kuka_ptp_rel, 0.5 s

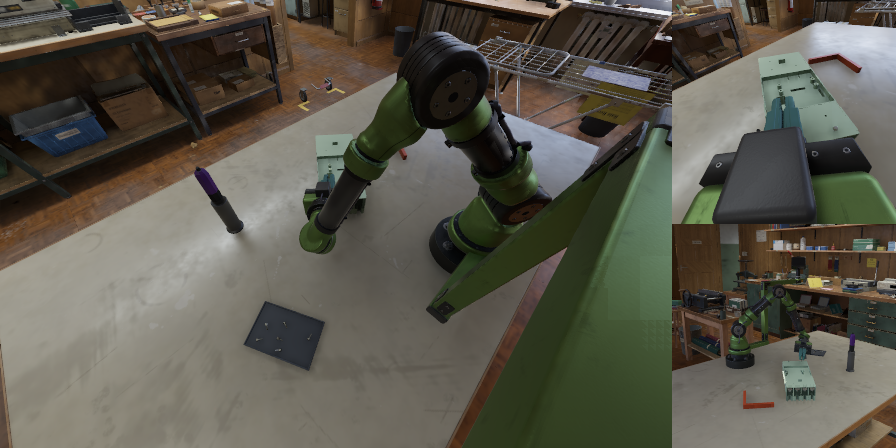R joints -52 42 3 114 -106 103 119, 362 144 107, 63 -75 -22, -75 -66 11, 6. Camera 31 449 536, 41 -41 -81, -71 -71 0

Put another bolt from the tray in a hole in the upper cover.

PTP_REL {A1 -0.02, A2 1.41, A3 -0.08, A4 -0.32, A5 -0.27, A6 -0.04, A7 1.10}
GRIP(0.2)
